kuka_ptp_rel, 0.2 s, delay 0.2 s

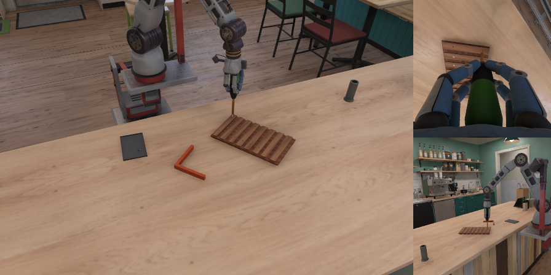R joints -32 20 115 2 42 -103, 713 262 173, 4 5 -100, -69 73 1, 7, tips 20 -10 145, 18 13 146, -18 13 145, -18 -11 145. Torso joints 355. Base. Camera 1757 -284 928, -70 28 -66, 38 93 0

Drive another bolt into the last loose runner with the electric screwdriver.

PTP_REL {A1 -0.06, A2 0.12, A3 0.16, A4 0.00, A5 -0.28, A6 0.05}
GRIP(0.0)
